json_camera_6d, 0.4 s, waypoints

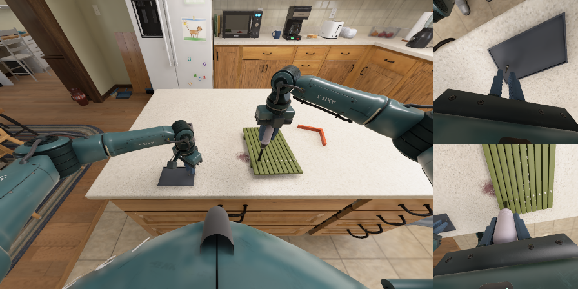R 187 -30 541, 0 70 72, 100 -3 3, 33. L -112 106 616, 0 71 71, -80 -42 42, 14. Base. Head 0 45. Camera 546, 0 -71 -71
{"right": {"position": [0.187, -0.030, 0.541], "rotation": [-0.038, -0.717, 0.696, 0.999, -0.027, 0.026], "gripper": 0.033}, "left": {"position": [-0.112, 0.106, 0.616], "rotation": [-0.601, 0.567, -0.564, -0.800, -0.425, 0.425], "gripper": 0.014}, "base": [0.000, 0.000, 0.000], "head": [0.001, 0.784]}

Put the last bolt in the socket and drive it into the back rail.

{"right": {"position": [0.187, -0.027, 0.544], "rotation": [-0.038, -0.719, 0.694, 0.999, -0.026, 0.028], "gripper": 0.000}, "left": {"position": [-0.112, 0.106, 0.617], "rotation": [-0.601, 0.566, -0.564, -0.799, -0.425, 0.425], "gripper": 0.014}, "base": [0.000, 0.000, 0.000], "head": [-0.001, 0.784]}
